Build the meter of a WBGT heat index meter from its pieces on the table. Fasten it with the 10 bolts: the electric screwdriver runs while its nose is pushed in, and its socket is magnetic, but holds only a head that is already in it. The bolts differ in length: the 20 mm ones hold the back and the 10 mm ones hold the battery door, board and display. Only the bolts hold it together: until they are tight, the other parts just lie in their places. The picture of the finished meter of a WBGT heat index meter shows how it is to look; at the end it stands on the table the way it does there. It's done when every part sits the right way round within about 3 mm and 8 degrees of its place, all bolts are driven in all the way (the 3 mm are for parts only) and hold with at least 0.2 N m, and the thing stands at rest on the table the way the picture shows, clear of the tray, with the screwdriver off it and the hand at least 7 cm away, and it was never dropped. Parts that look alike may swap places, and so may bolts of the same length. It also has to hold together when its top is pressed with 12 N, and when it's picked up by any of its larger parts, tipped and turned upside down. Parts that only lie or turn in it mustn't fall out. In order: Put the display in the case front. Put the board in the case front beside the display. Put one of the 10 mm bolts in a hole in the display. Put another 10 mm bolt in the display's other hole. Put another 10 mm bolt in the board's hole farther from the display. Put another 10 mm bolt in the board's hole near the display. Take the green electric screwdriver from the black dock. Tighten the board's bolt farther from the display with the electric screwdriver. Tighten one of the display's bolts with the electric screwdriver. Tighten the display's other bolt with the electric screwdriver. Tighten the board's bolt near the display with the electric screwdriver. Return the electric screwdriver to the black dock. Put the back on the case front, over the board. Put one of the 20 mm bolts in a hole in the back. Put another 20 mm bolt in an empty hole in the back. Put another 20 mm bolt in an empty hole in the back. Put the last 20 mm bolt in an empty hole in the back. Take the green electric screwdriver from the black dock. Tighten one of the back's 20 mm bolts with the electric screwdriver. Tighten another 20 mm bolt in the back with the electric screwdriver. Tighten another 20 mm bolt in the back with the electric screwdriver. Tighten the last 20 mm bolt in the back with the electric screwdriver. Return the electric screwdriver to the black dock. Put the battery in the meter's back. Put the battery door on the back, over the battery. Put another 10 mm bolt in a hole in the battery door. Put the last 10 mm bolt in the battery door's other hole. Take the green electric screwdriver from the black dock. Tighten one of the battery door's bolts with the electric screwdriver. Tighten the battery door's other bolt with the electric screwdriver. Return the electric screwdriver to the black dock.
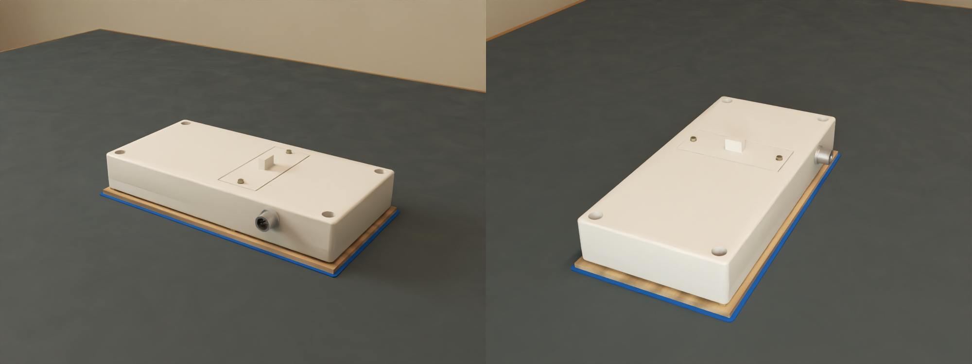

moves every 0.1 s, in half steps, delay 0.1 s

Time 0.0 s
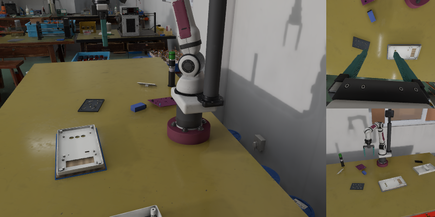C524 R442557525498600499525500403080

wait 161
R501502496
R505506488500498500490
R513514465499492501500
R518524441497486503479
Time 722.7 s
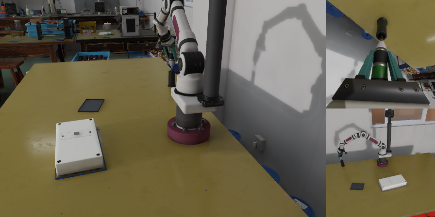C524 R516604636529585544417500555037

R499540499
R500522500
R500514500
R500508500
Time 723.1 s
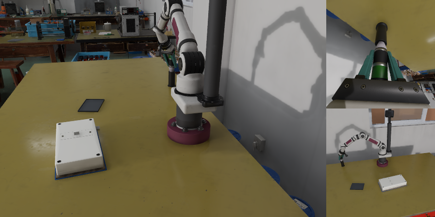C524 R516612636529585544417500555037

hold
R497502500
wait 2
R497502500500500500529
R497504500
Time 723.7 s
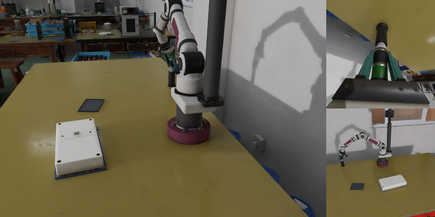C524 R516612636530585544417501555037

hold
hold
hold
R500496497
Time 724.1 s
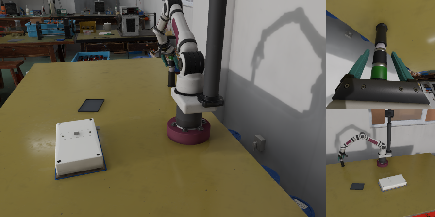C524 R516613636530585544417501555066

R498492496
R494478489
R488460481
R485446475
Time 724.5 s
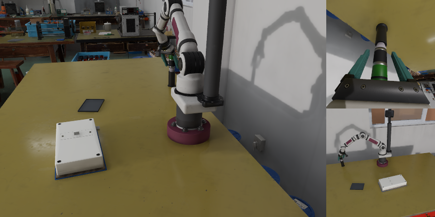C524 R515611635529585544417501555066

R480442474
R483452480
R490470488
R495486493
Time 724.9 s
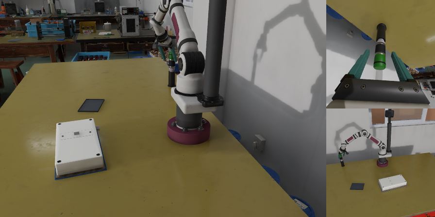C524 R512600630529585544417500555066

hold
hold
hold
hold
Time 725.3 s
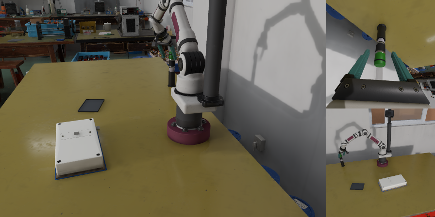C524 R511598629529585544417501555066

hold
hold
hold
hold
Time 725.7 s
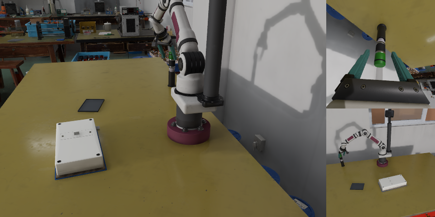C524 R511598629529585544417501555066

hold
hold
hold
hold
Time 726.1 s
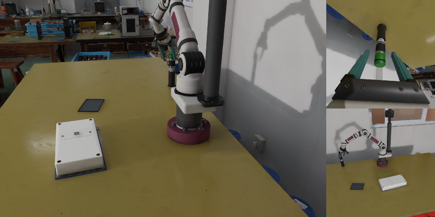C524 R511598629530585544417501555066

done
